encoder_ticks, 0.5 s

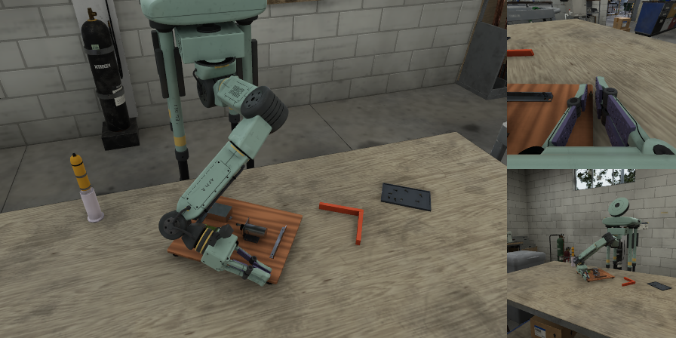R joints -13 106 128 98 125 102 -140, 824 -28 40, 55 75 -37, 81 -59 0, 14. Torso joints 612. Base. Camera 1392 -207 779, -78 22 -58, 28 96 -1
1895,3254,3502,3157,3466,3209,451,14,612,0,0,2048

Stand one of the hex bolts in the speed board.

1895,3250,3505,3159,3470,3211,446,0,611,0,0,2048
